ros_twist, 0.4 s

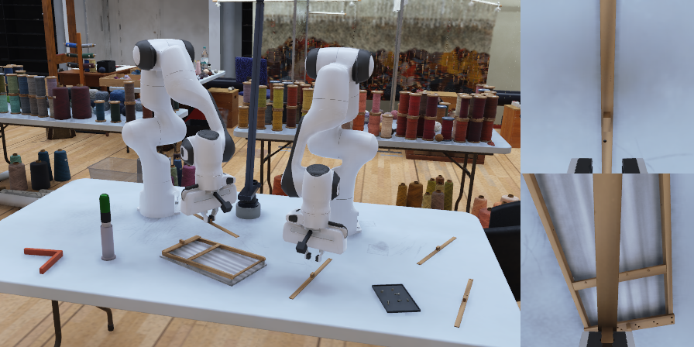R 407 -34 143, -1 0 -100, 80 -61 0, 7. L 461 317 73, 0 0 -100, -29 -96 0, 22. Camera 1976 465 808, -93 -20 -30, -21 98 2

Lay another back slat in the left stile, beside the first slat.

right_twist: {linear: {x: -0.048, y: 0.082, z: -0.136}, angular: {x: 0.01, y: -0.01, z: 0.46}}
right_gripper: {position: 0.000}
left_twist: {linear: {x: 0.000, y: 0.000, z: 0.000}, angular: {x: 0.00, y: 0.00, z: 0.00}}
left_gripper: {position: 0.022}
